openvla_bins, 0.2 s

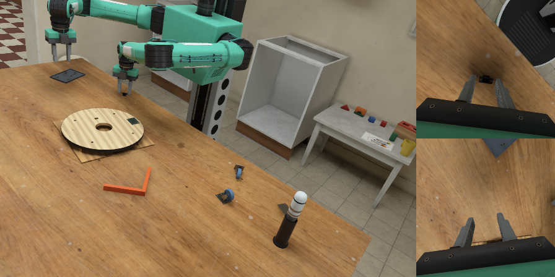R -625 -343 1421, -19 84 52, 76 -21 62, 45. L -408 -232 1621, -19 83 52, 97 23 0, 38. Base. Camera 752, 19 -83 -52

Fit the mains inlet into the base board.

128 128 128 128 128 128 103 128 130 129 128 128 128 88 128 128 128
